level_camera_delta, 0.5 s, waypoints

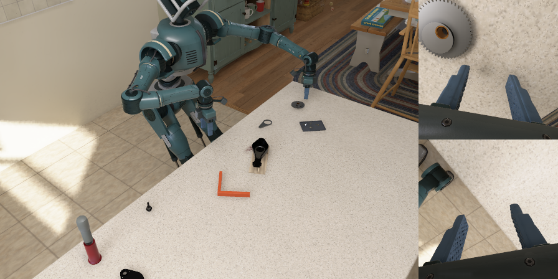R -52 1067 1470, 1 100 0, 45 0 -89, 57. L 481 1160 1891, 0 100 0, 20 0 98, 49. Base. Camera 1199, -2 61 79, 100 4 0

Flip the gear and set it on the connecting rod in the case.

R500500500 L477468467 B500500500
